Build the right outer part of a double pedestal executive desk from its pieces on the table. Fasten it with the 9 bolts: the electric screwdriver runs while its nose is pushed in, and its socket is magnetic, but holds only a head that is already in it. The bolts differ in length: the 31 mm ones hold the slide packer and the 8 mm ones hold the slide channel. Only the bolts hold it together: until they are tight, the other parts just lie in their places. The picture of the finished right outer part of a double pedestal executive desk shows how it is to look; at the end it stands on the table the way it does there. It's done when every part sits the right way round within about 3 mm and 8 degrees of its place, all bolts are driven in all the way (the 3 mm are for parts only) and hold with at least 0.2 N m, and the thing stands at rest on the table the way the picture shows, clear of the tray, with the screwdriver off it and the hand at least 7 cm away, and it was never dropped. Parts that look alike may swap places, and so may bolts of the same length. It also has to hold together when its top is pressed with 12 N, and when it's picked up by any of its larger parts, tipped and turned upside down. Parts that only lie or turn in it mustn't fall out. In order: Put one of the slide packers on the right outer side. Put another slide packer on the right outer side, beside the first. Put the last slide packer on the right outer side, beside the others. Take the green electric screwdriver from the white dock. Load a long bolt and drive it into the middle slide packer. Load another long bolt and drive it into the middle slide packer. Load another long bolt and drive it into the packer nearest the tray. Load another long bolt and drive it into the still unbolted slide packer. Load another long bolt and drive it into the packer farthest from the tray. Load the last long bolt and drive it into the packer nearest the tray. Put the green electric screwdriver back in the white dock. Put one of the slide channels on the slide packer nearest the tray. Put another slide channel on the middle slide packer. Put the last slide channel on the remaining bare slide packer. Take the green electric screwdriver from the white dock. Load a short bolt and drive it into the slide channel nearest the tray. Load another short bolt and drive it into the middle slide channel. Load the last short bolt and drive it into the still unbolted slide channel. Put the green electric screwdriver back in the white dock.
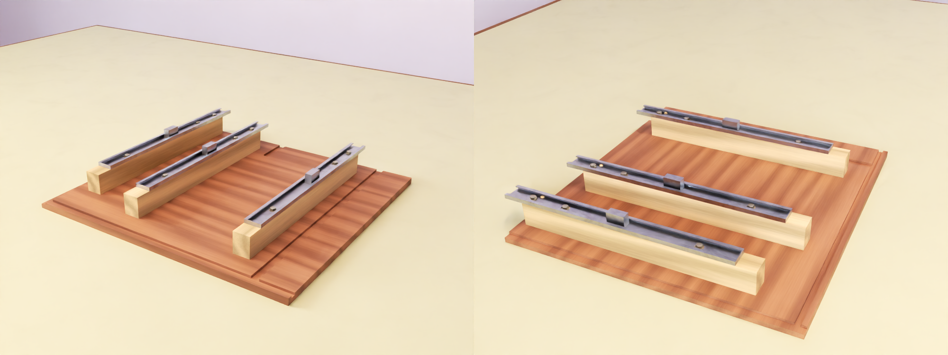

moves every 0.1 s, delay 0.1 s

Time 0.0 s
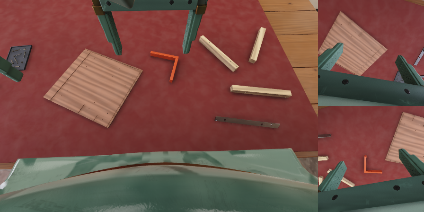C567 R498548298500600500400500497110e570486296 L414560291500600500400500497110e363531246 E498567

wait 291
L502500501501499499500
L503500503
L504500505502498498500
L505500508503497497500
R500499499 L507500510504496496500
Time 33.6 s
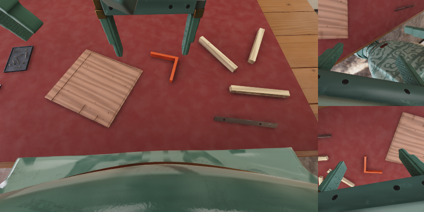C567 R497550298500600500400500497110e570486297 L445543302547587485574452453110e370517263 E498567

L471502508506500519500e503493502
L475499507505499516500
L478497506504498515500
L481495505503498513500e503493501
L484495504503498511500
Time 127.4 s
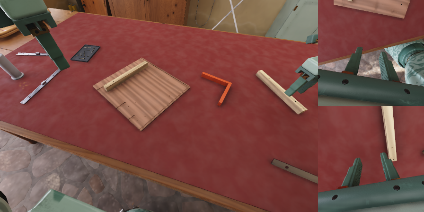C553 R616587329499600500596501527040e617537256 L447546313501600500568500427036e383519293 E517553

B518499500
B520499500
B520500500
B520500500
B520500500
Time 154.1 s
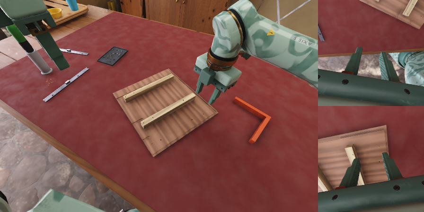C553 R542587324499600500559501419046e593542277 L447545313501600500568500427036e383519294 E517553

R555501500499498499500
R556501501500498500500
R556501501500497500500
R556500500500497499500
R558499501500498499500
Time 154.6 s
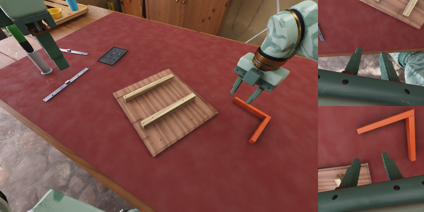C553 R572588324499600500563500422046e610540265 L447545313501600500568500427036e383519294 E517553

R559499500500498499500
R558499500500498500500
R556499501500498500500
R555499501500498499500
R552498501500498499500
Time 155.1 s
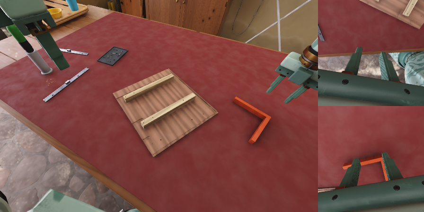C553 R603588325499600499566500425046e618537255 L447545313501600500568500427036e383519294 E517553

R548498502500498499500
R537498502
R522499502501499499500
R510499501
hold
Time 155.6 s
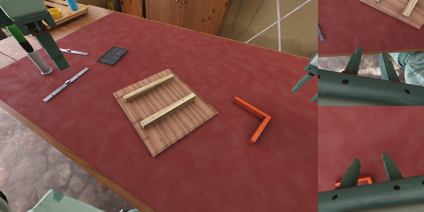C553 R622587326499600500568500427046e620535253 L447546313501600500568500427036e383519294 E517553

hold
hold
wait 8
B500497498
B499488491
B497476481
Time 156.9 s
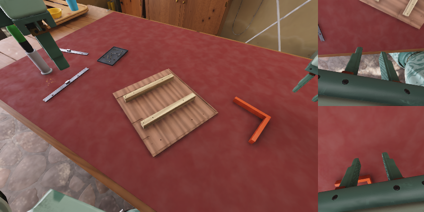C553 R623587326500600500568500427046e620535253 L447546313501600500568500427036e383519294 E517553

B495464472
B493454465
B493449462
B493448461
B493450462
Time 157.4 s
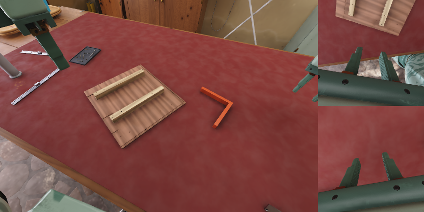C553 R623587326500600500568500427046e620535253 L447545313501600500568500427036e383519294 E517553

B494458468
B496469477
B498482487
hold
hold
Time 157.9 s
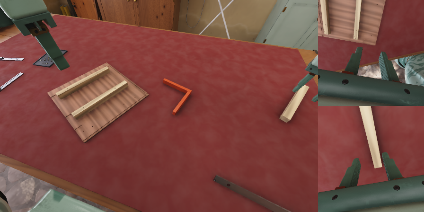C553 R622587326499600500568501427046e619535254 L447545313500600500568500427036e382519294 E517553

hold
hold
hold
hold
hold
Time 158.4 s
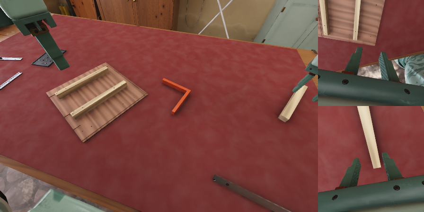C553 R623587326500600500568500427046e620535253 L447545313500600500568500427036e383519294 E517553

hold
hold
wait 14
E498500
E483498
E456495
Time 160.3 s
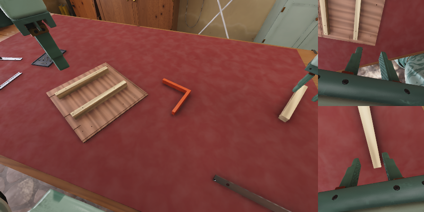C553 R622587326500600500569500427046e619535254 L446546313501600500569500427036e383519293 E517553

E428491
E413489
E420490
E447494
hold
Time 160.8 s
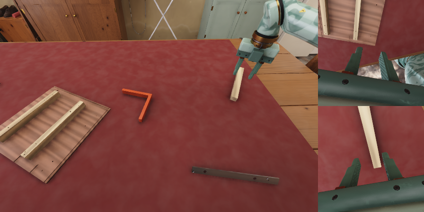C550 R580588363500600500590500457046e603536295 L421546288500600500590500457036e368520246 E496550

hold
hold
hold
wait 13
R500501499
R501504499
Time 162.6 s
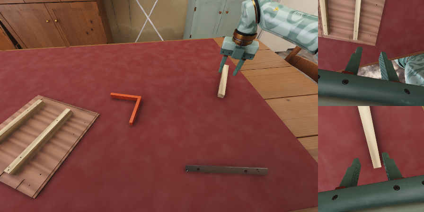C550 R572588368500600500593500462046e599536301 L417546283500600500593500462036e368520238 E492550

R502510499
R502516499
R502520499
R503521499
R503517499
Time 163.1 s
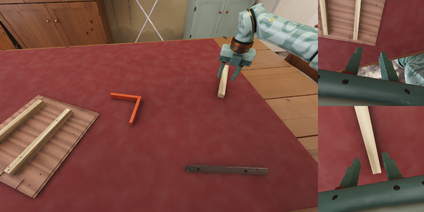C550 R573596367500600500593500462046e600539300 L417546283500600500593500462036e368520238 E492550

R502510499
R501504499
hold
hold
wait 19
L502500500
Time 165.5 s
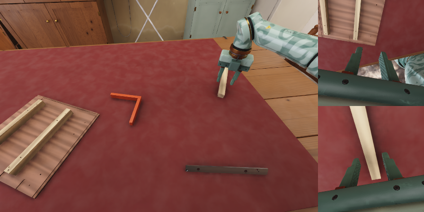C550 R573600367500600500593500462046e600542300 L417546283500600500593500462036e368520238 E492550

R500501500 L506501501500499499500
R500503500 L514503504500498496504
R500507500 L526507510501496493500
R500510501500501500500 L538510515501493490500
R500512501 L548512518501492488500
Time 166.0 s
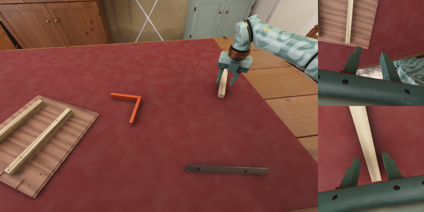C550 R573602367500600500593500462046e600543300 L426549286507600501594494467040e369521243 E492550

R500511500 L553513520500492487500
R500508500 L554513522500492486500
R500504500500500500460 L553513523500491486500
R500501499500500500460 L555513523500491485500
R500499499500500500461 L556513522500491485500
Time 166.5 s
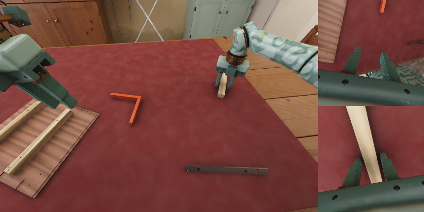C550 R573607368500600500592500461025e599546300 L453556298529596503594472482040e377528262 E492550

R500496500 L556513522499491485500
R500492500 L555513523499492485500
R500485499 L554512524498492484500
R500477498 L554511523498492485500
R499469497500499501500 L554511523498492485500
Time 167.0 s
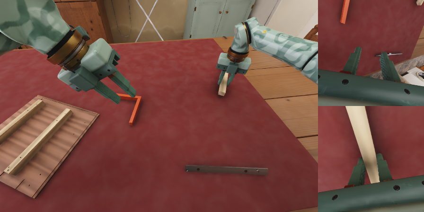C550 R573602368500600500592500461024e599544300 L483563310553585506585447497040e391541277 E492550

R496466493500498503500 L554512521498493486500
R487469485499496506500 L550514518498494488500
R479476476499494509500 L543515514498495490500
R471485466499492512500 L533516509499497493500
R465491459499491515500 L524516505500498496500
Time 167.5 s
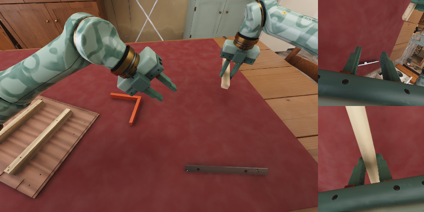C550 R566588360490599499594510468024e605538297 L509571319569572508572431509040e408555286 E492550

R463493458499490516500 L514512503
R462493457499490516500 L507507502
R462494458500491516500
R462495457501490517500
R461494456502490518500 L500500499
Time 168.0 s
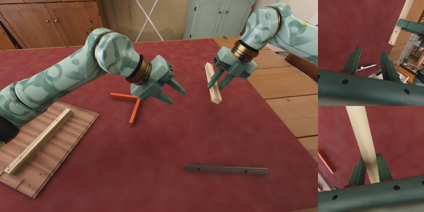C550 R547584338463593496592536485024e615543289 L514575321570571509570429510040e414560287 E492550

R461493455502490518500
R461493454503491518500
R462493455503491517500
R467493460503492516500
R473495466502494513500
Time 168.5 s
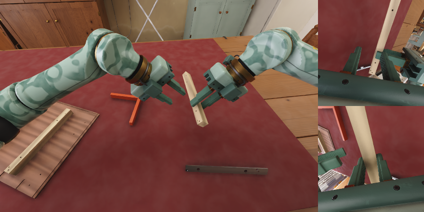C550 R528582317440580493580560502024e620551282 L514576321570571509570429510040e414560287 E492550

R481496477502496509500
R489497488501498506500
R495499495
hold
R499499499
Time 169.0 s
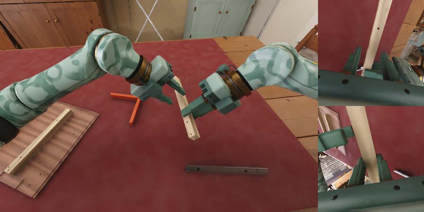C550 R520580307430571491570571508024e621555279 L514576321570571509570429510040e414560287 E492550

hold
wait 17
L501500499
L504502499
L508505498
L510507499
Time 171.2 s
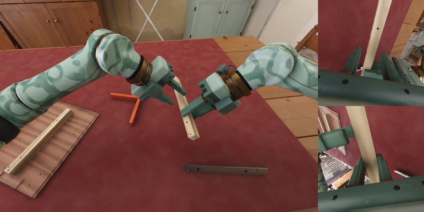C550 R519580307430571491570571508024e621555279 L515576321570571509570429510040e414560287 E492550

L510508500
L508507500
L505505500
hold
L501500499
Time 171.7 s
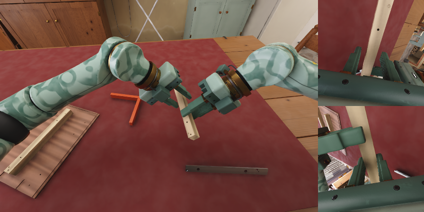C550 R519580307430571491570571508024e621555279 L519580321570571509570429509040e418562288 E492550

L500500499500501500460
L500500499
hold
hold
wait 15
R500500499500500500522
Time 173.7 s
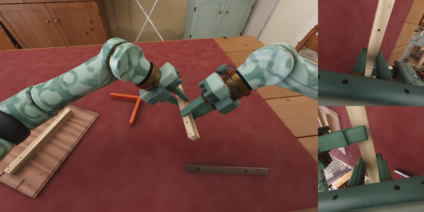C550 R519580307430571491570571508024e621555279 L520580321570571508570429509018e418562288 E492550

hold
hold
hold
R502498500
R504495501
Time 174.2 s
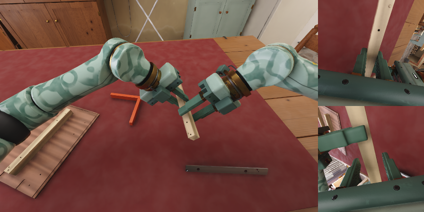C550 R519580307430571491570571508046e621555279 L520580321570571508570429509018e418562288 E492550

R510490501 L499499499500500501500
R517483502 L496499498
R524477502502499498500 L487500495501501503500
R529473501503497495500 L475501492502502506500
R533472499505494491500 L462502490502504509500
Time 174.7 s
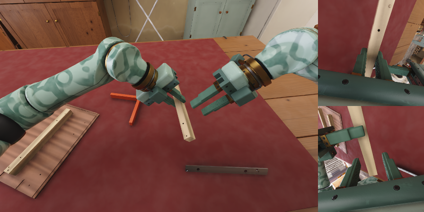C550 R527573308431571491571570509046e625550276 L517580320569572508572431508018e416561287 E492550

R535473497508491485500 L452502487502506512500
R536475495510488480500 L446503485503507514500
R539475493511485476500 L442504484503507515500
R540475492511484474500 L441505484502507515500
R539475492510484474500 L442504484501507515500
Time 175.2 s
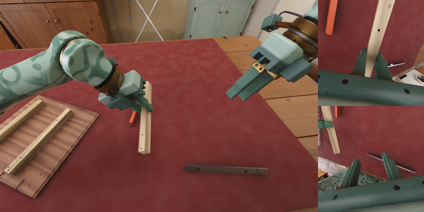C550 R548558306459591494584540536046e627539274 L489582312550586507586450496018e398552281 E492550

R537476493507484476500 L441504484500508515500
R533478494505486479500 L440504483500508515500
R525483495503489483500 L439504483500508515500
R516489496502493488500 L440505483500508514500
R509494498501496493500 L440504484500508514500
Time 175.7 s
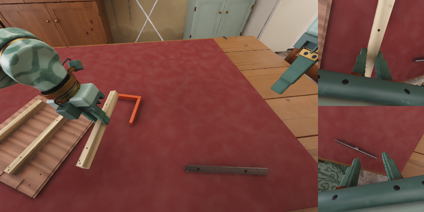C550 R565547302495600499581505559046e626525275 L457585304527596503595474482018e382542268 E492550

L441503484499508514500
R501499500 L443501485499507514500
L447500485499507513500
L459500488499506510500
L474500492499504507500
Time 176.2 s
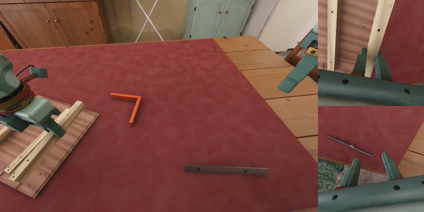C550 R566546302499600499580501560046e625523274 L427586296505600500595495469018e370536251 E492550

L488500497
L496500499499500502500
hold
hold
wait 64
L500503499
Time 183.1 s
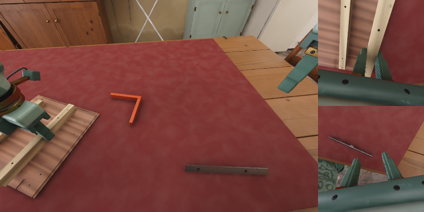C550 R566546302499600499580501560046e625523275 L423586295500600499594499467018e369535248 E492550

L501509499
L501518500501500500500
L501527500
L500528499
L500524499e500506500
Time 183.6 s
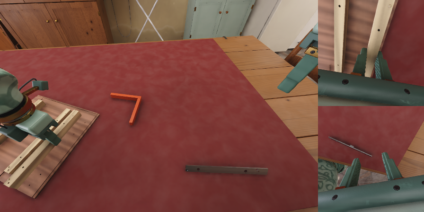C550 R566546302499600499580501560046e625523275 L423596295500600499594500467018e369538248 E492550

L500516500
L500508500
L500503499
hold
hold
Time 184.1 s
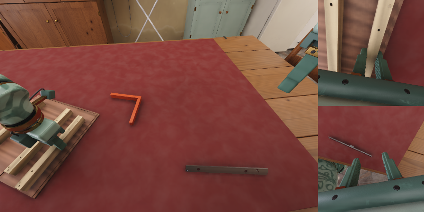C550 R566546302499600499580501560046e625523275 L423602295500600499594500467018e369540248 E492550

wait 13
L500500500
L500501500
L500502499
L500503499
L500504499
